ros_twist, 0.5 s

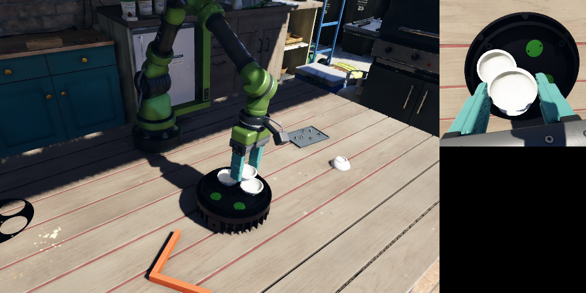R 420 33 122, 1 -10 -99, 19 -98 10, 59. Camera 861 -393 590, -66 51 -55, 59 80 4

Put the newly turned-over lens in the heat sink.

twist: {linear: {x: 0.047, y: -0.043, z: -0.007}, angular: {x: -0.04, y: 0.01, z: -0.68}}
gripper: {position: 0.053}
